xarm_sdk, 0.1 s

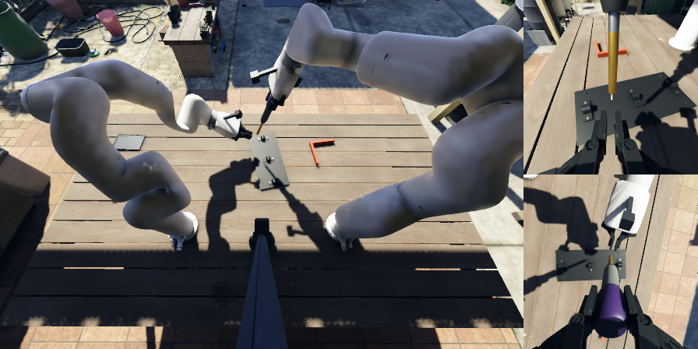R 450 -37 315, 3 32 -95, 98 18 10, 34. L 464 73 111, -7 -86 -50, -100 8 0, 10. Camera -97 0 788, 46 0 -89, 0 -100 0
right.set_servo_cartesian([449.9, -37.0, 315.5, 174.2, -18.0, 102.5])
right.set_gripper_position(329)
left.set_servo_cartesian([463.5, 72.8, 111.3, 179.9, -59.8, -94.8])
left.set_gripper_position(96)

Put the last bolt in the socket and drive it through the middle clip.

right.set_servo_cartesian([429.9, -29.1, 306.8, 175.8, -13.2, 102.1])
right.set_gripper_position(0)
left.set_servo_cartesian([466.5, 91.7, 108.3, 179.8, -59.8, -94.8])
